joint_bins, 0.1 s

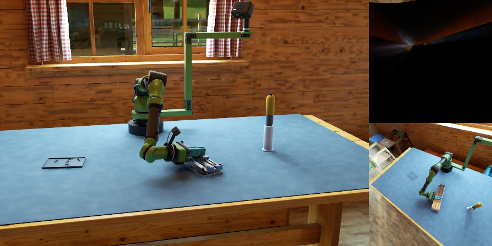R joints -4 70 -15 72 30 134 -14, 451 163 46, -29 95 -14, -96 -28 3, 6. Camera 1844 -194 570, -94 20 -28, 20 98 0

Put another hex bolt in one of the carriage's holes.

128 128 128 128 128 128 128 57
